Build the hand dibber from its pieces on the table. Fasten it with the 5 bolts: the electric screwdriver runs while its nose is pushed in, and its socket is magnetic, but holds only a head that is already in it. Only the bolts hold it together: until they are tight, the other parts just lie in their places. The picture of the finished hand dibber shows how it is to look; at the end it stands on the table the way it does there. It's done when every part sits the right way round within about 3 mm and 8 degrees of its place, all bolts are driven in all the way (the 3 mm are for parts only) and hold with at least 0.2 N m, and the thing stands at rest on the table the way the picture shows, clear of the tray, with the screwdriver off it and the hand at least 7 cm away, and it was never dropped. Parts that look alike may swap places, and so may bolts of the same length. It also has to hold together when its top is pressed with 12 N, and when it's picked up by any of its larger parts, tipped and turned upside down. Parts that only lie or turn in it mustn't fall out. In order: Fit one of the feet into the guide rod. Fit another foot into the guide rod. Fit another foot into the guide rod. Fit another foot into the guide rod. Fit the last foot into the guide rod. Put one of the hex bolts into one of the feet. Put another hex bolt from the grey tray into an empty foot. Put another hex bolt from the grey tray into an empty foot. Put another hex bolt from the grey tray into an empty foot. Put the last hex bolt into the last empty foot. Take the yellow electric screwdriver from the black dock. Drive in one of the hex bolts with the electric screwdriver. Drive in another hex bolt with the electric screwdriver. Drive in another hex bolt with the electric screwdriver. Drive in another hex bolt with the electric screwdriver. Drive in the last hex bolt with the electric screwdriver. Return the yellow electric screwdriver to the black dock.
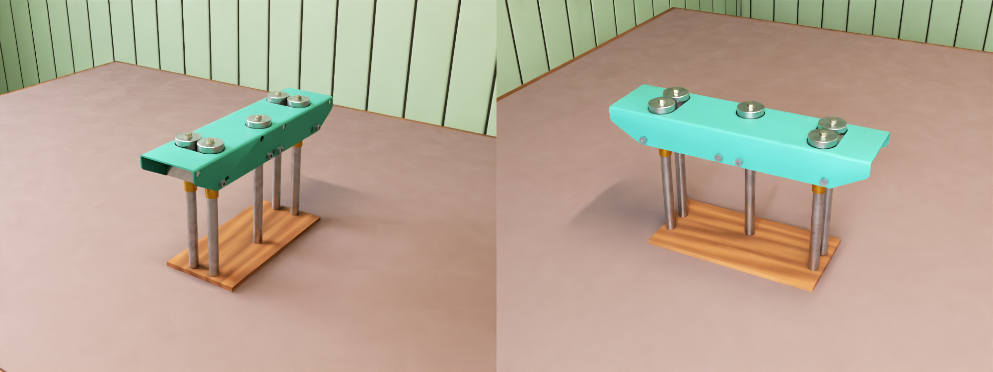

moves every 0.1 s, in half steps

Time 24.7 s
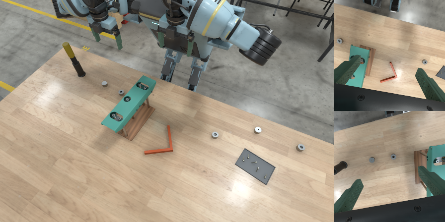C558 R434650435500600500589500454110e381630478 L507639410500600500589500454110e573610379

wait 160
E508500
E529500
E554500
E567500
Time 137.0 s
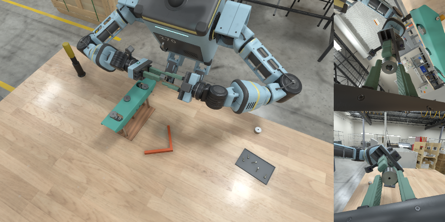C558 R493654389586494449450470419030e394681468 L495654388411500546467570437030e618666381

hold
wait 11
L500500500500500500515
L500500500500500500512
hold
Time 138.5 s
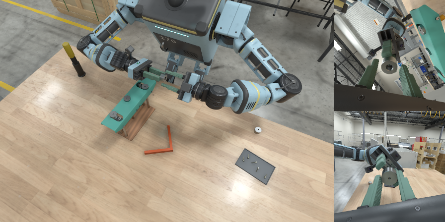C558 R493654389586494449450470419030e394681468 L495654388411500546467570437042e618666381

hold
L502500500
L513500494e506510509
R500500498 L528502487498500498500
R493502493500500502500 L553514480493500493500e533502526
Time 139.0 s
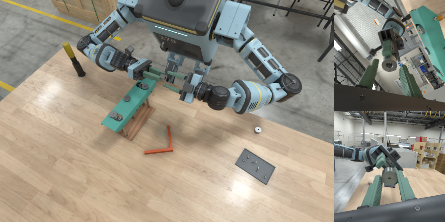C558 R493654388586494449450471419030e394681468 L498654386411501546468570437042e620667382

R483504487503500506500 L573524476485502485500e547492534
R476504480509500515500 L581536477478502478500
R474506478513500524500 L581540479473502475500
R471510475518500529500 L584544480473504473500
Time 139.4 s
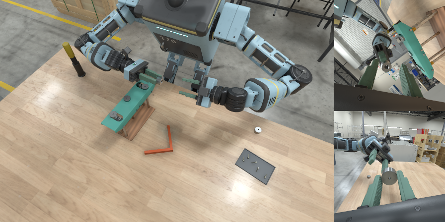C558 R489655385586506450453470417030e392676467 L515661381413521546477564427042e631661390

R469512473518502531500 L586544482473504473500
R467514474518502533500 L590544481473504473500
R467512476520500533500 L590544481473506473504
R469512477520500533500 L590544481472508471500
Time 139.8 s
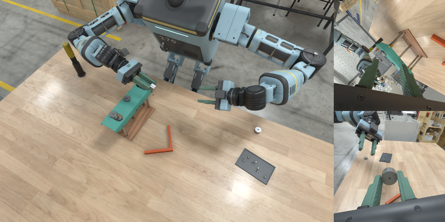C558 R482658379581533452460472413030e390663462 L534671377421546541486551415046e640648399

R467512478518500533500 L588546484474508470500
R465512476518500533500 L587546484474508470500
R465510476520500533500 L585546484474508472500
R465510478520500533500 L587544484474508472500
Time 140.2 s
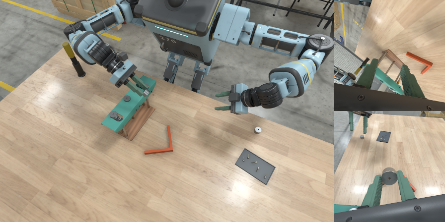C558 R475661374570558459467476409030e392652456 L552680373436569534490537407046e644637407

R465510478518500533500 L588544484474508470500
R465510478518500531500 L587544484476510470500
R465510476518500533500 L586548482478510470500
R465510476518502533500 L586548480478510470500
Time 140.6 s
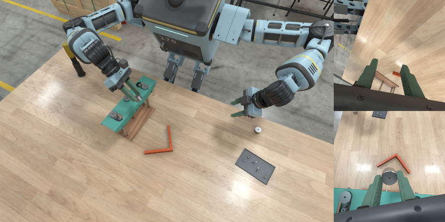C558 R467663370554578469472482406030e398642449 L571690370455586524490522403046e646628413

R465510478518502533500 L586546482478512470500
R464510480518500533500 L586544482478512468500
R463510478518500533500 L586546482478512468500
R463512478518500533500 L584550482480512469500
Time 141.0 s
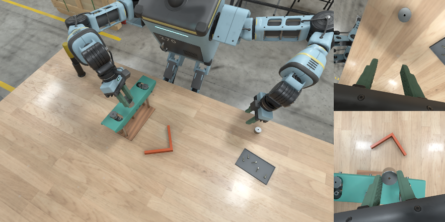C558 R459666365533593481475489404030e406634442 L590700366478597512485509402046e646622417

R463514478518500533500 L580554483482512469500
R462514481520500533500 L570558485482510471500
R462518483518500531500 L557558487485508476500
R466526482515500528500 L535548493494504487500
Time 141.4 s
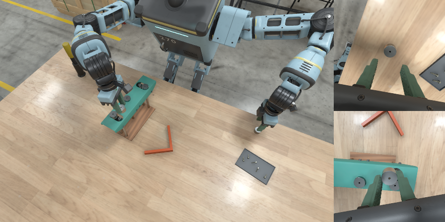C558 R451669361510599495477497403030e418629434 L605712362498600501478500402046e645620417

R472536483512500520500 L514534497
R484536491506500511500 L502518500
R493530497
hold
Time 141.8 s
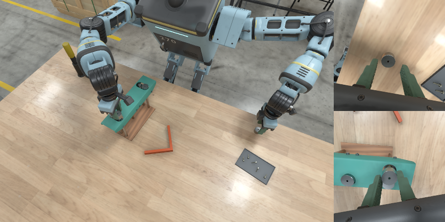C558 R447676358500600501477501403030e424631431 L607717362500600500478500403046e645622415

hold
R502500500
hold
hold
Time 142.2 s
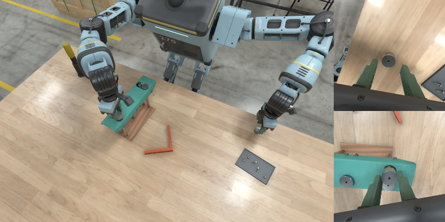C558 R448677358500600500477500403030e423631431 L607717362500600500478500403046e645622415

hold
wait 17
R500504502
R498508502498500502500
R498510500
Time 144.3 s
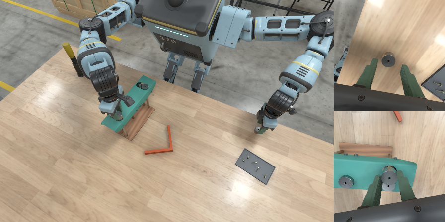C558 R447678359499600500477499403030e423631431 L607717362500600500478500403046e645622415

R498508500
R500508500
R500508500
R500506500
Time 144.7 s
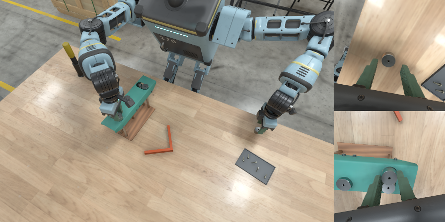C558 R447680359499600500477499403030e422632431 L607717362500600500478500403046e645622415

R498504500
hold
R500502500
R500502500
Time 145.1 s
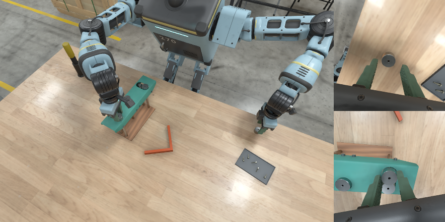C558 R447680359499600500477499403030e422633431 L607717362500600500478500403046e645622415

hold
R498502500
hold
R498502500
